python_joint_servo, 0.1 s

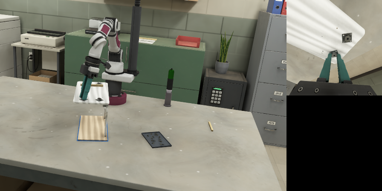R joints -6 43 62 -33 78 33, 547 14 207, 18 -17 -97, 70 71 0, 17. Camera 1778 473 669, -94 -15 -32, -19 98 9
arm.servo_j([-0.108, 0.759, 1.078, -0.583, 1.353, 0.573])
arm.gripper.move(0.017)

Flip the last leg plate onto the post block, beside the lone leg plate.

arm.servo_j([-0.107, 0.760, 1.081, -0.581, 1.347, 0.576])
arm.gripper.move(0.010)
